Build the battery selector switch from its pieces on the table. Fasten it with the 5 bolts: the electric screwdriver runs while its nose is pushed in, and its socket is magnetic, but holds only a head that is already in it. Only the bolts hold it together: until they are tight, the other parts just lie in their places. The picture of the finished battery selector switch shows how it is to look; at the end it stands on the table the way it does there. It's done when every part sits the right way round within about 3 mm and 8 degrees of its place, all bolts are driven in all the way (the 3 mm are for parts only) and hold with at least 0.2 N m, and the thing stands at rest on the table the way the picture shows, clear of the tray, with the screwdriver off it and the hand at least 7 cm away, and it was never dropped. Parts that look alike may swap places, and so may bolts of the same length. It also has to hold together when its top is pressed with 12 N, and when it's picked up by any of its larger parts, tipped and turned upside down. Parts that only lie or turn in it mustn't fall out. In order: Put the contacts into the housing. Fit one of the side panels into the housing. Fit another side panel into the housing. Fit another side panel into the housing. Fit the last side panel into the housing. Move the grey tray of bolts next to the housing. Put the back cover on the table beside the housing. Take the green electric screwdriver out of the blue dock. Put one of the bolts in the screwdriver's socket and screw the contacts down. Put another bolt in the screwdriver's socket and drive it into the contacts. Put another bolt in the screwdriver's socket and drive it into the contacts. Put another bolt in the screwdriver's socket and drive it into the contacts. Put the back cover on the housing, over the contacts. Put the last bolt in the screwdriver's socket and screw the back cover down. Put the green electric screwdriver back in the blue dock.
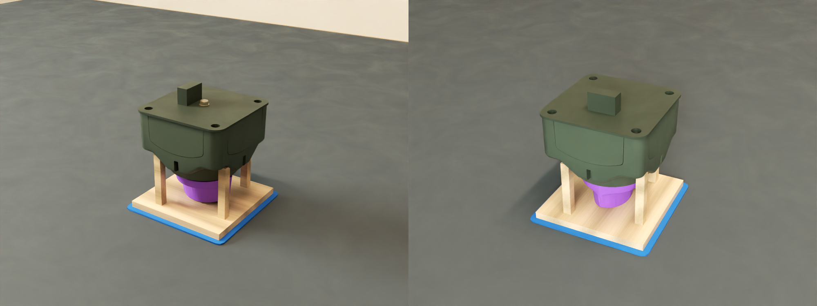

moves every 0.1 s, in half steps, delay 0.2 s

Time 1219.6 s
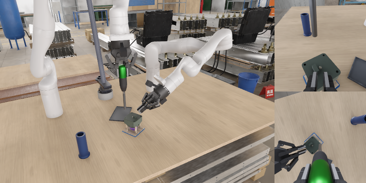C525 R477573448500600498402500480032e407481484 L500622462423554467461501592027e618559540

R425484441 L559464530
R425486441 L568470534
R423492440499500502500 L572474539
R422494438 L568478539502502501500
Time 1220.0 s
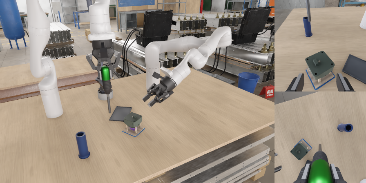C525 R464570437500600498402500480032e400479483 L509615467423555467461501592057e621558550

R422498435 L555484532
R429502441 L542488523
R442510452 L532492517
R456516465 L519494510
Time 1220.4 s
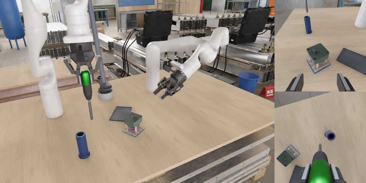C525 R446569423500600498402500480032e393478482 L523611475423555467461501592057e625562569

R470516475
R484516487
R491512495 L500500500
R496506498
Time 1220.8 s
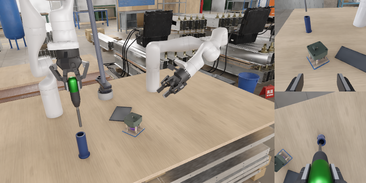C525 R439573417500600498402499480032e392478480 L526610477423555467461500592057e625563572

R498502499
R498502499
hold
R499500502
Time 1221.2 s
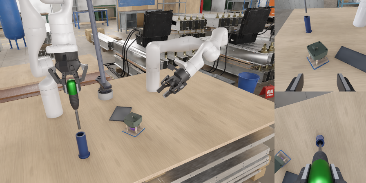C525 R438575417500600497402499480032e392478480 L526610477423555468461500592057e625563572

R499500502
hold
hold
hold
hold
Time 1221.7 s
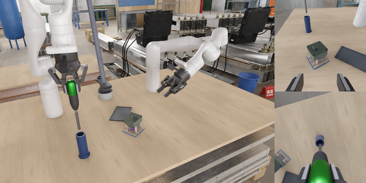C525 R438575417500600497402499480032e392478480 L526610477423555468461500592057e625562572

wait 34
R500500500
R500510500
R501522498
R501538498
R500546500
R499556502
